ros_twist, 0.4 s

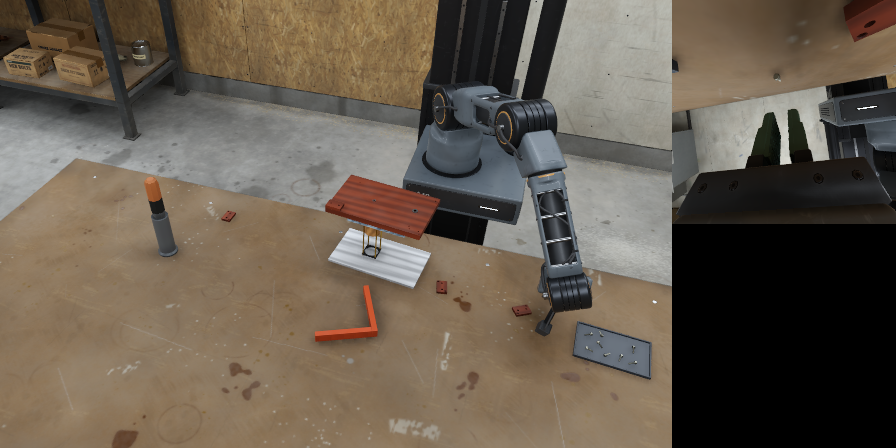R 385 305 61, -80 4 -59, -5 -100 0, 13. Base. Camera 1387 123 979, -72 -24 -65, -32 95 0

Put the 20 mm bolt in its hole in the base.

twist: {linear: {x: 0.004, y: -0.003, z: -0.026}, angular: {x: 0.01, y: 0.34, z: 0.00}}
gripper: {position: 0.013}
cmd_vel: {linear: {x: 0.000, y: 0.000}, angular: {z: 0.000}}
